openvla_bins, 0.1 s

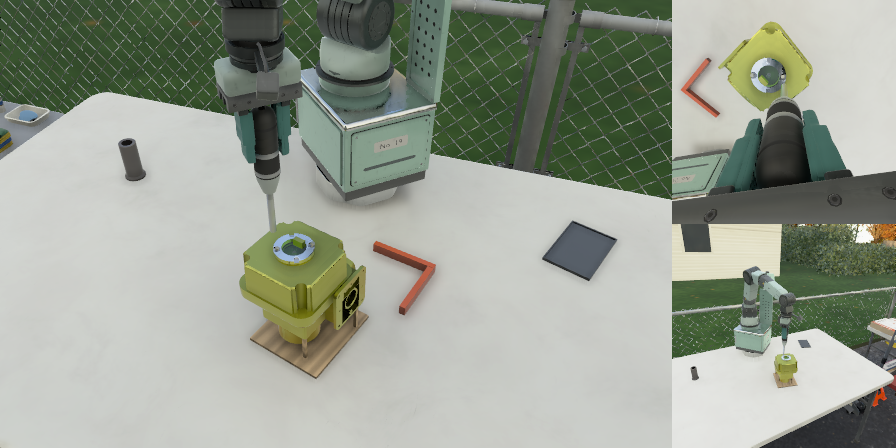R -94 -103 781, 0 76 65, -91 27 -31, 36. Camera 810, 0 -76 -65

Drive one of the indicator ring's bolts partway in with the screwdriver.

129 131 129 128 128 128 3
